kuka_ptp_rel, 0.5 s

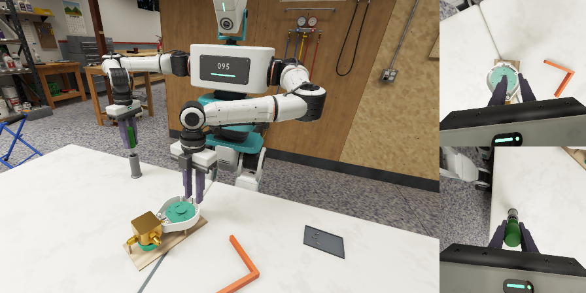R joints 81 73 -86 125 -95 88 -39, 359 -309 158, -1 1 -100, 100 2 -1, 34. L joints 83 16 -93 80 -96 84 -127, 499 50 118, 0 0 -100, 19 98 0, 31. Torso joints 381. Base. Camera 933 280 540, -84 -30 -45, -36 93 4

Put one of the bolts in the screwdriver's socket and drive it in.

R: PTP_REL {A1 6.08, A2 -0.80, A3 6.61, A4 -0.55, A5 8.56, A6 9.17, A7 0.59}
R: GRIP(0.0)
L: PTP_REL {A1 -1.76, A2 19.90, A3 0.26, A4 16.61, A5 -2.27, A6 -0.92, A7 31.92}
L: GRIP(27.7)
SET_torso({t1 7.8})
